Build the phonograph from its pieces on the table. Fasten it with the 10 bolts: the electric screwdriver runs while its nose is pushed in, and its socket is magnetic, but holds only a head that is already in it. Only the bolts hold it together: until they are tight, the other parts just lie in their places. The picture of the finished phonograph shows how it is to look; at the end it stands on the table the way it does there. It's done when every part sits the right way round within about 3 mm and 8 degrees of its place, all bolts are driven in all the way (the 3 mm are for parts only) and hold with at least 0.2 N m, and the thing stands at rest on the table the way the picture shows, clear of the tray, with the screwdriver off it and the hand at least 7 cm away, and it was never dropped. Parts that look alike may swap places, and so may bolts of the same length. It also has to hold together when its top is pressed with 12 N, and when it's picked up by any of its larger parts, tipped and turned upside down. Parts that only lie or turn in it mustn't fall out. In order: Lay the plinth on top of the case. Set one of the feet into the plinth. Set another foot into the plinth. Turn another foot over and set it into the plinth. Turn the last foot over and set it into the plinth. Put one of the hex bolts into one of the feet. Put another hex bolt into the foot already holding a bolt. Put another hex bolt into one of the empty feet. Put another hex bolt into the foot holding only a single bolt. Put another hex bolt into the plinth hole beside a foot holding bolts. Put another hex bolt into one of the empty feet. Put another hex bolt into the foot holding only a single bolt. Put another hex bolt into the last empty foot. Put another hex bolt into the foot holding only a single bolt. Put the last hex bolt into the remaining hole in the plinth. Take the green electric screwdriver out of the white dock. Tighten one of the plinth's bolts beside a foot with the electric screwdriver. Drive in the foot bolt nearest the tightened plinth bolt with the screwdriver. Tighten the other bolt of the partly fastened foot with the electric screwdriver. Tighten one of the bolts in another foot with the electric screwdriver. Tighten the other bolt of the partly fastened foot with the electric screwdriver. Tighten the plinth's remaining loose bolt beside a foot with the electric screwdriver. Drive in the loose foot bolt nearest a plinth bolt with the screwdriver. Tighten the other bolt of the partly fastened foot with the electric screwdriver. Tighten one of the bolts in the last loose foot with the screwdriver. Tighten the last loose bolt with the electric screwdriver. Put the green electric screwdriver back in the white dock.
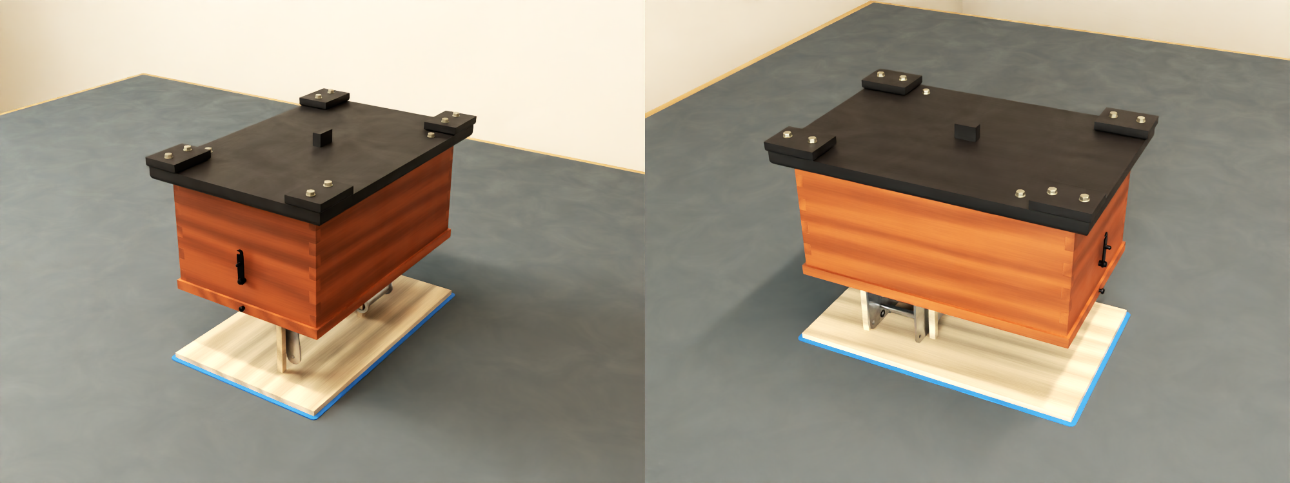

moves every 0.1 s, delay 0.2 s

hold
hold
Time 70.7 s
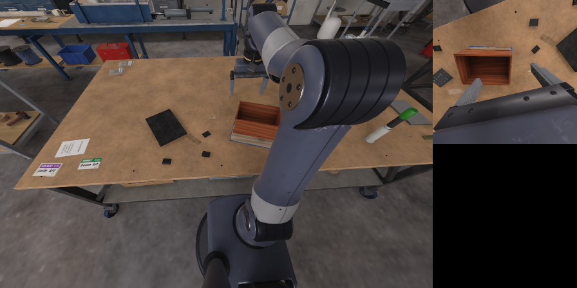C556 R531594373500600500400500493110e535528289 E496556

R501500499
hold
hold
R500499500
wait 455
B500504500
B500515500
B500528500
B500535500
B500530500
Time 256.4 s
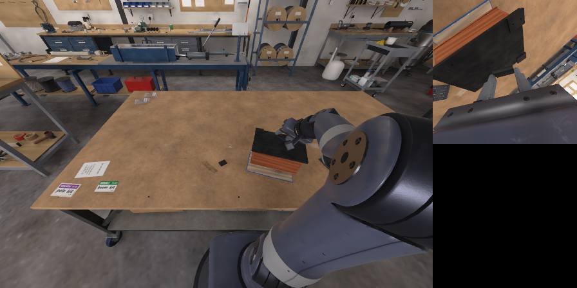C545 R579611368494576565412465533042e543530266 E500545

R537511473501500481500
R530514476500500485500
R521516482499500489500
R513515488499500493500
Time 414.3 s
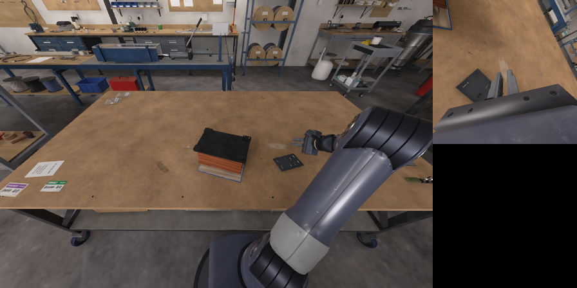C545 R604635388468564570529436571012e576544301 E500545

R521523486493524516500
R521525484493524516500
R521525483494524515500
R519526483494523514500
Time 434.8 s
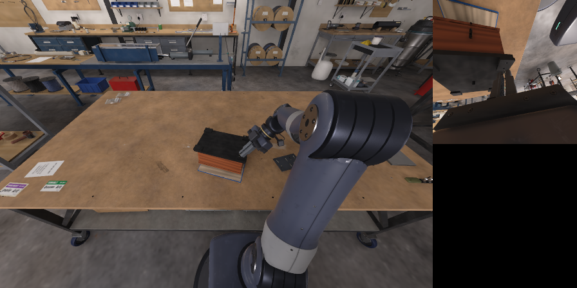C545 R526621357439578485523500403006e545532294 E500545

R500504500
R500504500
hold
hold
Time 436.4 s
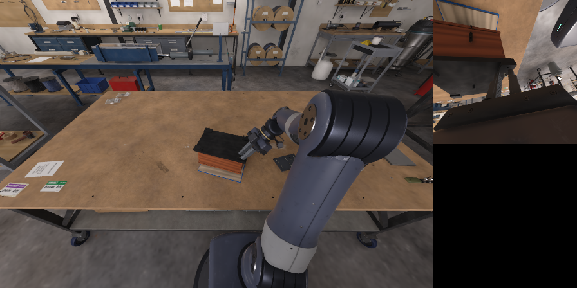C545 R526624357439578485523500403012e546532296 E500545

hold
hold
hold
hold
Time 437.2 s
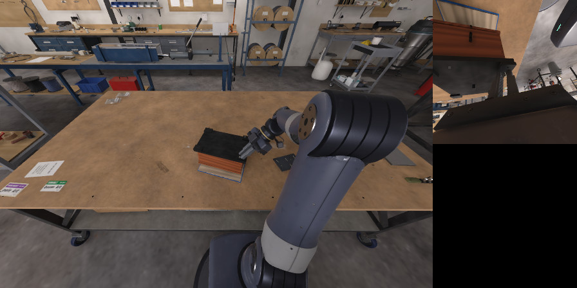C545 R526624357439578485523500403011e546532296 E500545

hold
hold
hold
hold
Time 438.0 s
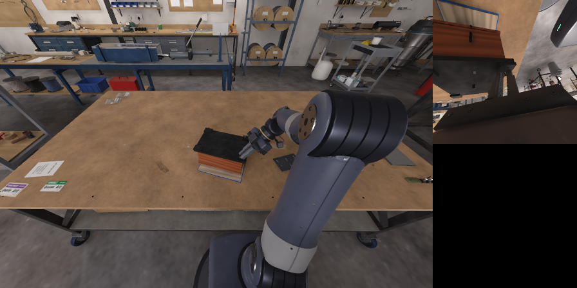C545 R526624357439578485523500403011e546532296 E500545

hold
hold
hold
hold
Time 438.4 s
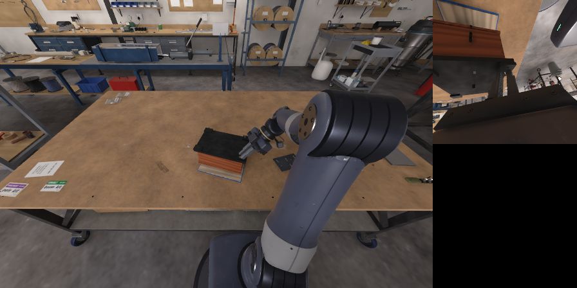C545 R526624357439578485523500403011e546532296 E500545

hold
hold
hold
hold
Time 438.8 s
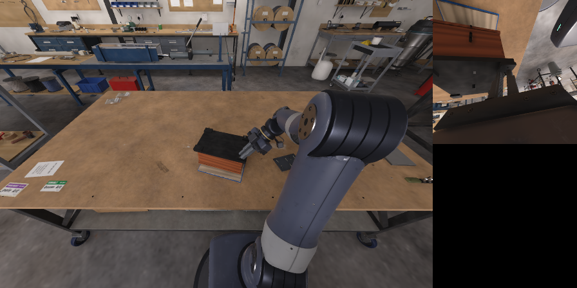C545 R526624357439578485523500403011e546532296 E500545

hold
hold
hold
hold
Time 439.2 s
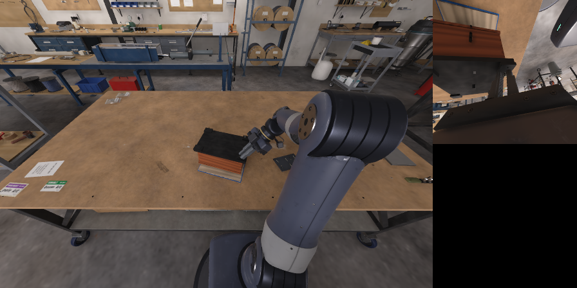C545 R526624357439578485523500403011e546532296 E500545

hold
hold
hold
hold
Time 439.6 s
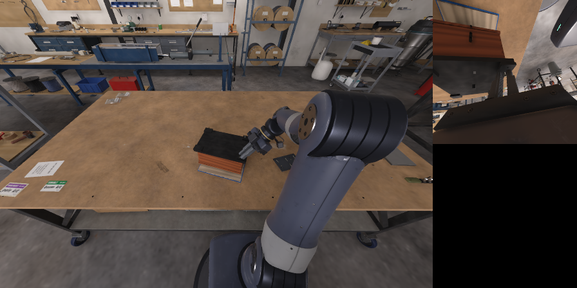C545 R526624357439578485523500403011e546532296 E500545

hold
hold
hold
hold
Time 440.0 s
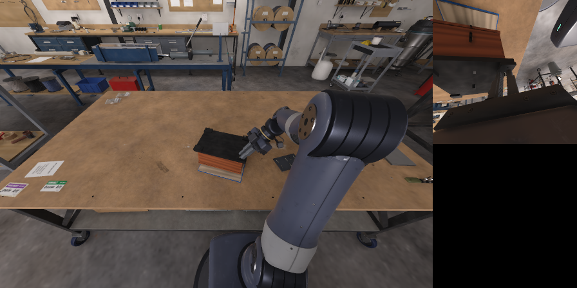C545 R526624357439578485523500403011e546532296 E500545

hold
hold
hold
hold
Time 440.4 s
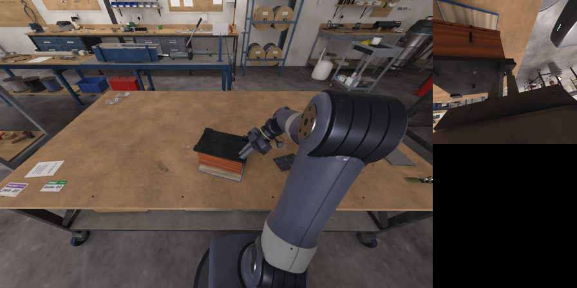C545 R526624357439578485523500403011e546532296 E500545

hold
hold
hold
hold
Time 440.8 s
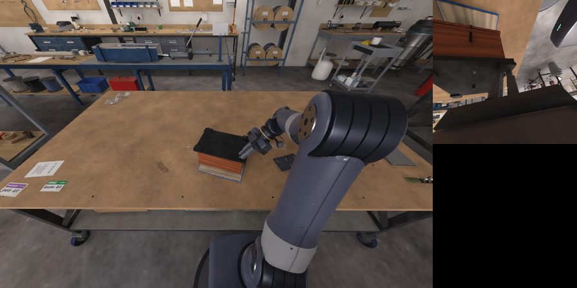C545 R526624357439578485523500403011e546532296 E500545

hold
hold
hold
hold
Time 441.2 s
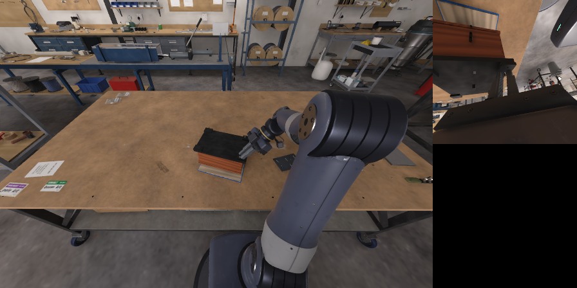C545 R526624357439578485523500403011e546532296 E500545

hold
hold
hold
hold
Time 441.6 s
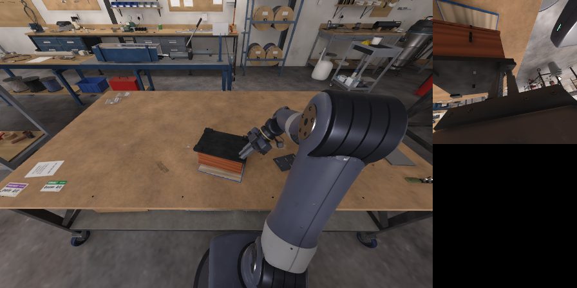C545 R526624357439578485523500403011e546532296 E500545

R501497499
R502493500
R504489501499501500500
R506486503498504500500
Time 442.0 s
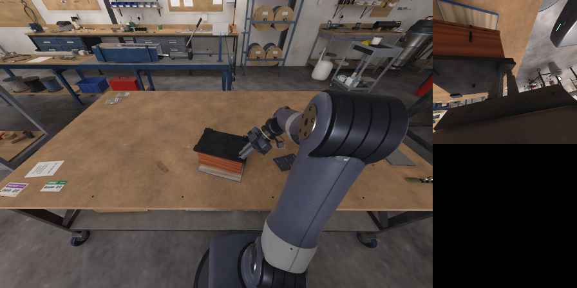C545 R526623356439578485523500403011e546532295 E500545

R508485506497509499500
R509484508495514499500
R511486511492519499500
R512490514491524499504
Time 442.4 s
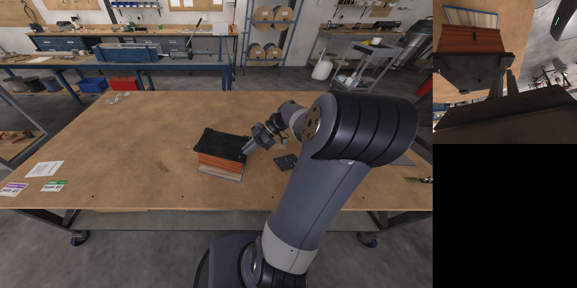C545 R529617359439578489513496401011e546532293 E500545

R512493515490526500500
R513493515489528501500
R514495517488528502497
R514496516489528502500
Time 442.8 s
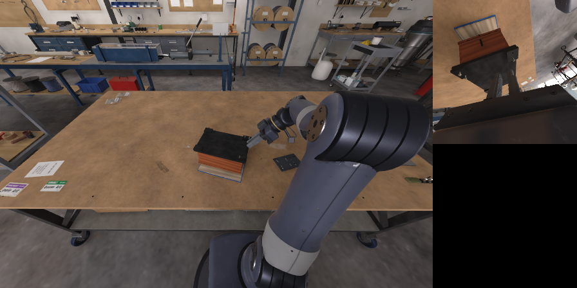C545 R534613365437578500477481405015e547531292 E500545

R514497516489528503500
R514496515489527505500
R516497516489528506500
R517498515489527506500
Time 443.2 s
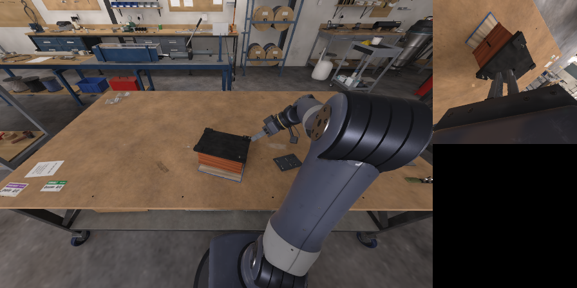C545 R540611373437576513441464428012e549532292 E500545

R518499515489527507500
R519500514489527508500
R520501514489527509500
R520502514490527509500
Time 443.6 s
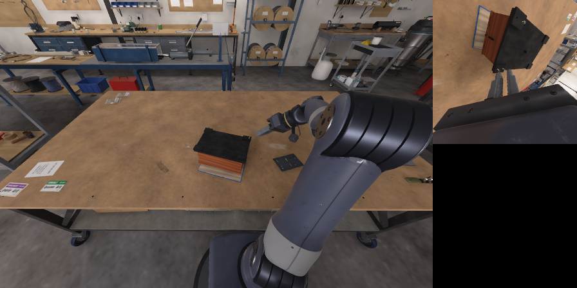C545 R550609378438574528422447466012e552531292 E500545

R521503514490527510500
R521505514490526511500
R523506514490526511500
R523506512491526512500
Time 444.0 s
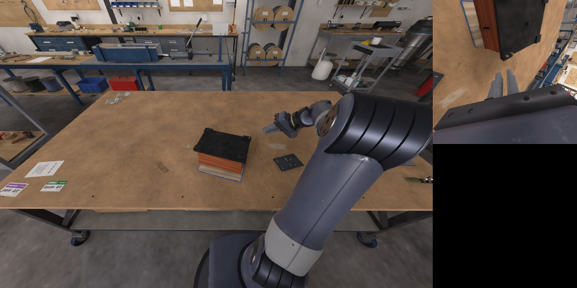C545 R559610384442570541426433509012e555532293 E500545

R523508510491526513500
R523510509491525513500
R525512509491525513500
R526513509491525513500
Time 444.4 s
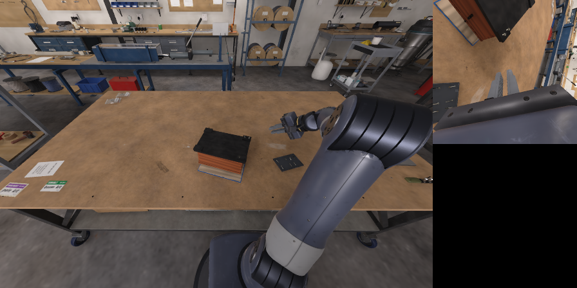C545 R569614389447566553451425544012e559534295 E500545

R527514507492525514500
R527516505492526515500
R528517504492525514500
R528519503492525514500
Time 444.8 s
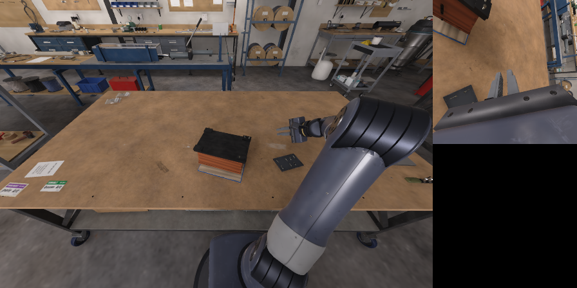C545 R581620393455563563489426566012e564537298 E500545

R528521501493525515500
R529523499493525515500
R529525497493525515500
R528526495493525515500
